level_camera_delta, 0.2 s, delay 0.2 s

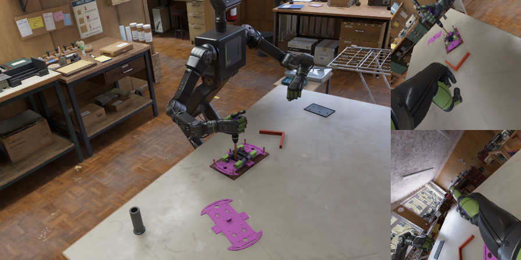R 154 761 1348, 81 -5 58, 58 -8 -81, 0, tips 66 95 80, 22 48 78, 5 44 76, -11 42 75, -29 45 75. L 451 867 1665, 0 100 0, 64 0 77, 5, tips 18 -33 107, 18 -61 108, 6 -44 74, -10 -40 66, -21 -39 59. Base. Camera 1759, -5 52 85, 100 9 0

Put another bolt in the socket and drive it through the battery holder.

R497501501500500500500t498500500i500500497m500501497r500500496l500500499 L500500500t500500500i500500500m500500500r500500500l500500500 B500500500
